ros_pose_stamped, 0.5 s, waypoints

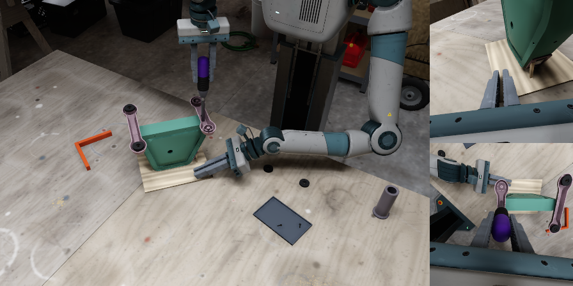R 508 -106 341, 1 -1 -100, 66 -75 2, 33. L 583 -80 22, 56 -69 -46, -78 -63 -1, 8. Base. Camera 1266 411 976, -61 -38 -70, -53 84 0
right_pose: {position: {x: 0.5081, y: -0.1055, z: 0.3405}, orientation: {x: 0.935, y: 0.354, z: 0.004, w: 0.009}}
right_gripper: {position: 0.0328}
left_pose: {position: {x: 0.5835, y: -0.0803, z: 0.0217}, orientation: {x: 0.769, y: -0.370, z: 0.471, w: 0.222}}
left_gripper: {position: 0.0080}
base: {forward: 0.0000, left: 0.0000, turn_left: 0.000}

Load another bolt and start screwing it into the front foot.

right_pose: {position: {x: 0.5070, y: -0.0975, z: 0.3315}, orientation: {x: 0.934, y: 0.355, z: 0.007, w: 0.037}}
right_gripper: {position: 0.0233}
left_pose: {position: {x: 0.5798, y: -0.0770, z: -0.0097}, orientation: {x: 0.787, y: -0.381, z: 0.437, w: 0.210}}
left_gripper: {position: 0.0090}
base: {forward: -0.0001, left: -0.0003, turn_left: -0.001}
